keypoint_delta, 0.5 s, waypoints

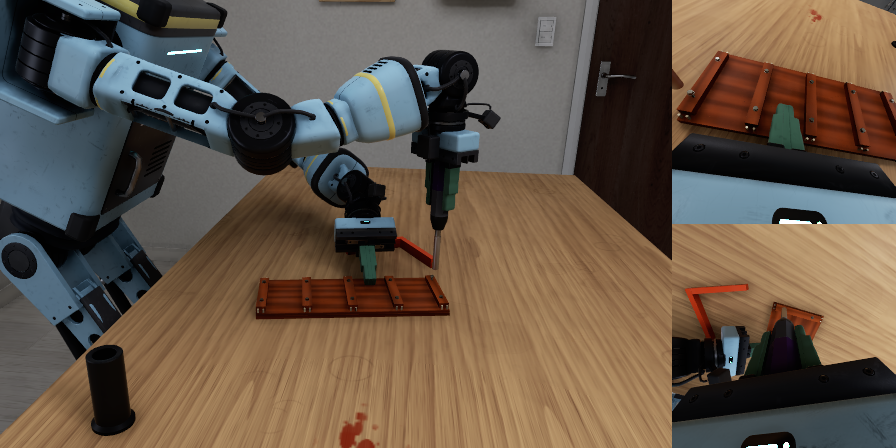R 179 268 918, 1 100 0, 54 0 -84, 30. L 64 408 913, 6 50 -86, -100 1 -7, 0. Base. Camera 431, 0 32 95, 100 -1 0

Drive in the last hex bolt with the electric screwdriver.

R498502496515500476483500526 L500512500493507505502507505
